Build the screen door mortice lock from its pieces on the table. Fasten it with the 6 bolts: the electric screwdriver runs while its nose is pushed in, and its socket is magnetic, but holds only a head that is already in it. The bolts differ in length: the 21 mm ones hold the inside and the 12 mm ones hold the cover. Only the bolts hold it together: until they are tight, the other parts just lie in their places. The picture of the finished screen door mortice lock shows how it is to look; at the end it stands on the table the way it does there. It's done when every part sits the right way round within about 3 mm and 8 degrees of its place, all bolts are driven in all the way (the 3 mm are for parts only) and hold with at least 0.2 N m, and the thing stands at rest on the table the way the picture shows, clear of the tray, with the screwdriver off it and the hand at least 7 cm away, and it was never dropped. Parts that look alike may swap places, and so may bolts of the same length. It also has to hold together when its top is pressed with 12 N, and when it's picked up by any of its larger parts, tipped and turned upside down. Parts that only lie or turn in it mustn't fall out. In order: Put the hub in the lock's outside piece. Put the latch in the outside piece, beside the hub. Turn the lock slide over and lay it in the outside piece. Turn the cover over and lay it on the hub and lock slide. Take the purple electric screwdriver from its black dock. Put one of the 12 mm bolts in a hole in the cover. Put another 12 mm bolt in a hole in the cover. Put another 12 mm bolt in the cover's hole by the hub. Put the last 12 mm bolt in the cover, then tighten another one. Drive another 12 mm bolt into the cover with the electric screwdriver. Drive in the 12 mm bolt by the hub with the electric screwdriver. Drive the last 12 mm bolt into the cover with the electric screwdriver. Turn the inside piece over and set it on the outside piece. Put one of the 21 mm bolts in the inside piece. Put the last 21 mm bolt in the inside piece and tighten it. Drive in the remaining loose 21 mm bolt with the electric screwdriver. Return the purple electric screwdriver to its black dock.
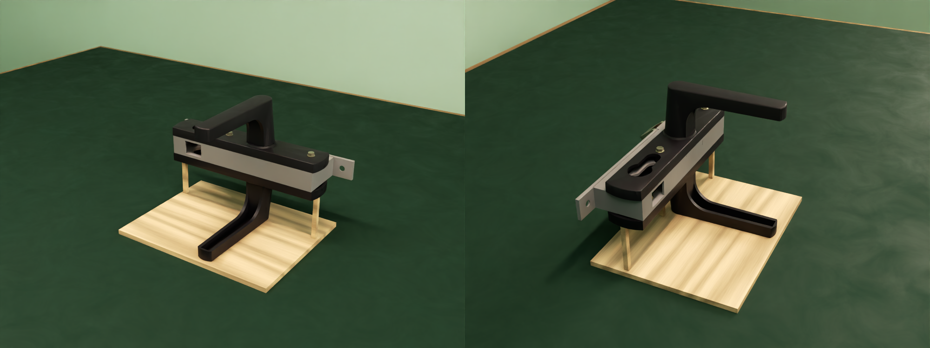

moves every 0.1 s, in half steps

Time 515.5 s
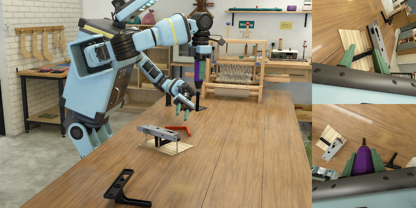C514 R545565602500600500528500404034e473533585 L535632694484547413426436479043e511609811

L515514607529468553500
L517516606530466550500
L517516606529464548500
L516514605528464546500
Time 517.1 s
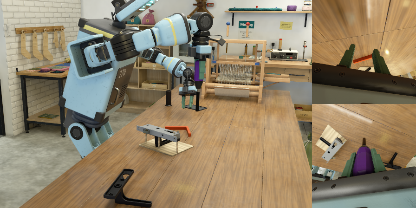C514 R545565602500600500528500404034e473533585 L550644786491588453583481448043e495568852

L519514610525444522500
L518514608524442521500
L516512609524440521500
L516512609524440516500
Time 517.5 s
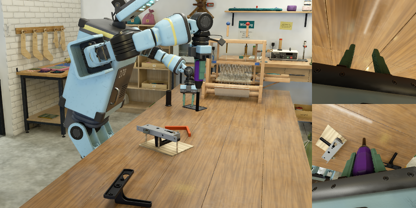C514 R545565602500600500528500404034e473533585 L554646810494594467599502487043e492563854

L516512609523440514500
L516512609523440512500
L516510609522440510500
L516510609521438508500
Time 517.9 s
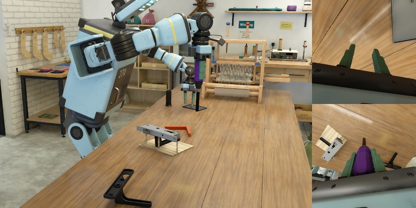C514 R545565602500600500528500404034e473533585 L558649833497598481594510533043e491561855

L517510606522438506500
L516512600520440502500
L514514594519446500500
L510518575514458501500
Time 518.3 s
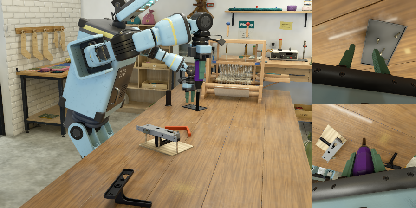C514 R545565602500600500528500404034e473533585 L561652855499600494570505571043e492563854

L508518553510470501500
L506516529506482499500
L503512512
L499508505502498499500
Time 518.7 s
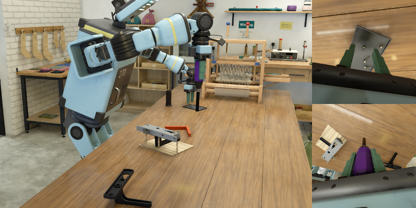C514 R545565602500600500528500404034e473533585 L562655863500600499558501581043e493566853

L499504503
hold
hold
L500500500
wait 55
L500502500500500500473
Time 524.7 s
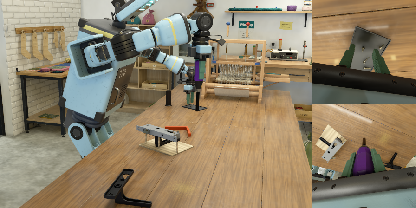C514 R545565602500600500528500404034e473533585 L562655863500600499558501581043e493566853

L500506500
L500510500
L499516498
L499520498
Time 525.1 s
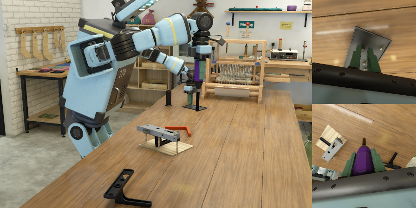C514 R545565602500600500528500404034e473533585 L562657863500600499558500582016e494568852

L500520500
L500518500
L502514499
L500508500
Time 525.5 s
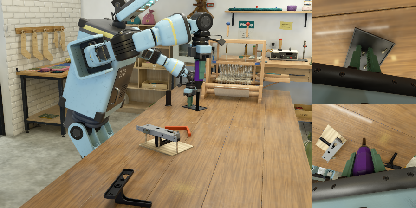C514 R545565602500600500528500404034e473533585 L562661863500600499558501581016e495571851

L501502502
hold
L500500500
hold
hold
L500500500
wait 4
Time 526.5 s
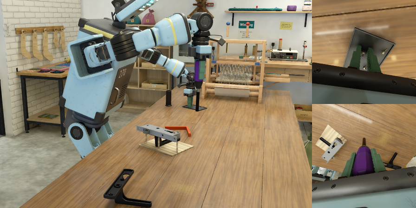C514 R545565602500600500528500404034e473533585 L562662863500600499558500582016e495571851

L500500500501498502485
hold
L500500500500500500500
hold
hold
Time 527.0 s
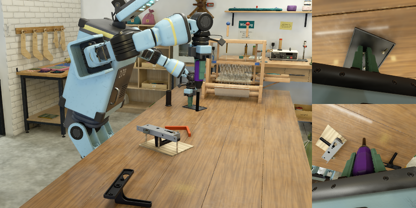C514 R545565602500600500528500404034e473533585 L562662863500600500557501582009e495571851

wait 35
L498498501
L498492501
L499482498500502500500
L497474488498508501500
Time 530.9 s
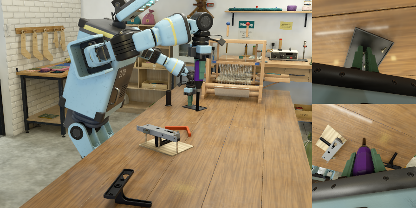C514 R545565602500600500528500404034e473533585 L562659863500600500559500581009e494569852

L494468474494516501500
L488468456490528503500
L483470436488540503500
L480480419485552502500
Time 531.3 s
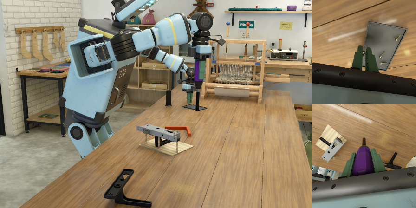C514 R545565602500600500528500404034e473533585 L559652852497600493576507564009e492564854

L476486409480560502500
L475492403478564502500
L474492401478564499500
L474492401477562497500
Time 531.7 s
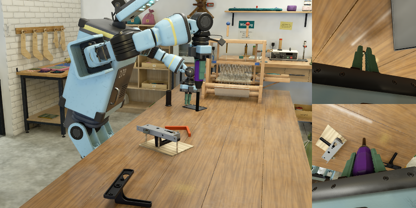C514 R545565602500600500528500404034e473533585 L554651831491598481597513521009e491562855

L475490399476562495500
L476490398474562492500
L475490399473560490500e509506495
L473490400472560489500
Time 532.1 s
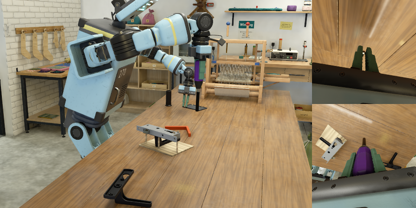C514 R545565602500600500528500404034e473533585 L548648809485594468596507474009e492563854

L476490400473560486500
L474494401473558486500
L477490402471556482500
L477488402468556482500
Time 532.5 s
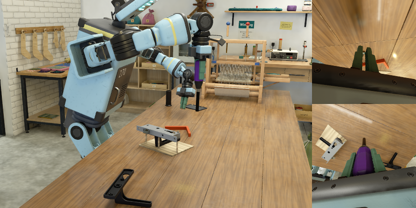C514 R545565602500600500528500404034e473533585 L543647790480589458579489440009e495568852

L477488402467556480500
L476488400468554477500
L474490401467552476500
L474490401466550474500
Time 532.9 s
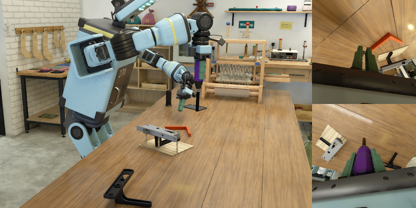C514 R545565602500600500528500404034e473533585 L537644766474580446540458419009e498577848

L476490400466550474500
L477490402466548471500
L477488402464548468500
L477488402463546466500
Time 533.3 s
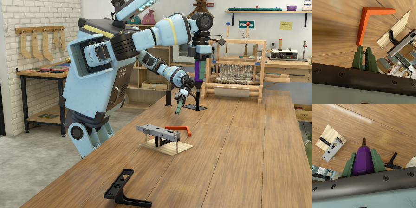C514 R545565602500600500528500404034e473533585 L532642745469571436498433426009e501587841

L477488399462544467500
L476488400462542467500
L474488401462540464500
L475488403460538461500
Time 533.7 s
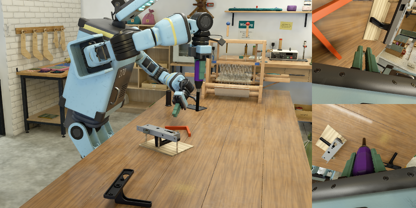C514 R545565602500600500528500404034e473533585 L527639723464560428460421454009e505599829

L476488405460536461500
L475488403460534461500
L475486403459532459500
L475486403458530457500
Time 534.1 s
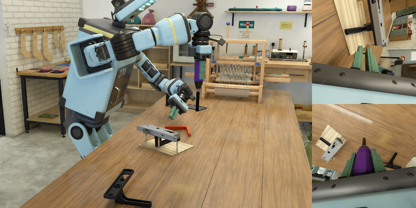C514 R545565602500600500528500404034e473533585 L521636702461548421429430492009e506609816

L475488403457528456500
L475488403457528456500
L476488405457524456500
L476488405456522454500
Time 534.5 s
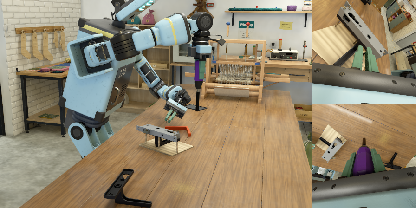C514 R545565602500600500528500404034e473533585 L516634681459534416413459526009e506617799

L476490409459520455500
L481490421464516459500
L484492438471512466500
L489494458479508477500
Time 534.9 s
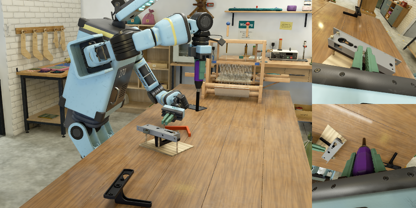C514 R545565602500600500528500404034e473533585 L512632665457524413410493543009e503622784

L494496474487504487500
L498498485493502492500
L498500492
L499500498499500498500
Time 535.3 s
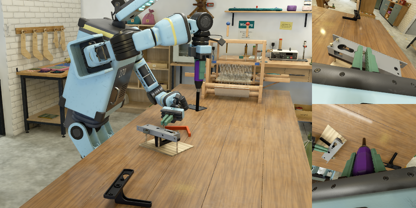C514 R545565602500600500528500404034e473533585 L511631662457522413410499544009e503623781

hold
hold
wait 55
L500502500
L500506500
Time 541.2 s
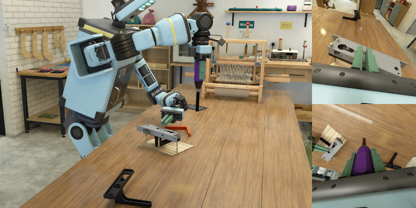C514 R545565602500600500528500404034e473533585 L511632663457522413410500544009e503623781

L500508500
L500508500
L500506500
L498504501
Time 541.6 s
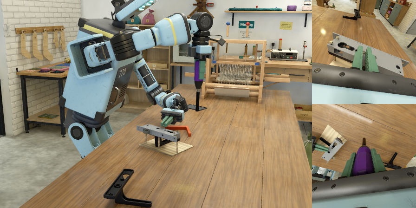C514 R545565602500600500528500404034e473533585 L511633663457522413410500544009e502623780

L498504501
L500506500
L500508500
L500508500
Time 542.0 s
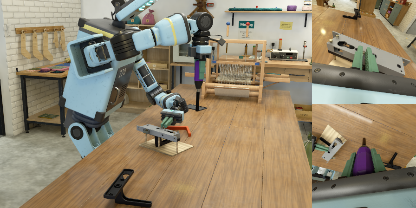C514 R545565602500600500528500404034e473533585 L511635663457522413410500544009e502623780

L500508500
L500508500
L500508500
L500510500
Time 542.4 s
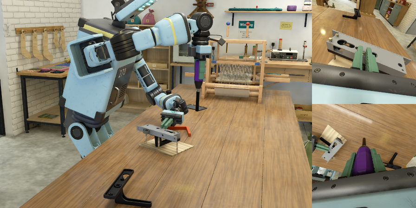C514 R545565602500600500528500404034e473533585 L511636663457522412410500544009e501623780

L500500500
hold
hold
hold
hold
